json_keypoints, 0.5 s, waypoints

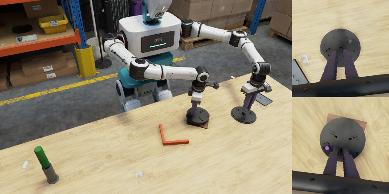R 453 75 47, -2 0 -100, 77 -64 -1, 15. L 558 356 61, 0 0 -100, -6 -100 0, 17. Base. Camera 1163 -539 927, -69 32 -65, 42 91 0
{"right": {"points": [455.1, 75.2, 167.5, 439.3, 86.1, 47.7, 466.2, 63.8, 47.3]}, "left": {"points": [557.7, 356.1, 180.7, 557.0, 337.6, 60.7, 559.1, 374.3, 60.7]}, "base": [0.0, 0.0, 0.000]}

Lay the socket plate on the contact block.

{"right": {"points": [448.4, 61.5, 192.5, 432.9, 72.6, 72.7, 460.1, 50.0, 72.3]}, "left": {"points": [557.0, 354.2, 152.7, 556.2, 335.8, 32.7, 558.3, 372.5, 32.7]}, "base": [0.0, -0.1, 0.000]}
